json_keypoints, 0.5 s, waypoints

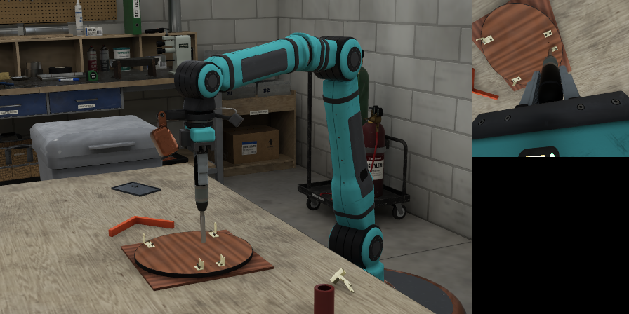R 672 282 235, 0 1 -100, 17 98 1, 31. Camera 1220 1724 644, -39 -89 -23, -91 41 -2
{"arm": {"points": [672.1, 281.0, 354.8, 667.8, 256.7, 234.7, 676.7, 306.6, 235.0]}}

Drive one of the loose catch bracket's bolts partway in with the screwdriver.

{"arm": {"points": [685.9, 281.5, 320.1, 684.7, 272.3, 200.1, 688.2, 292.0, 200.2]}}
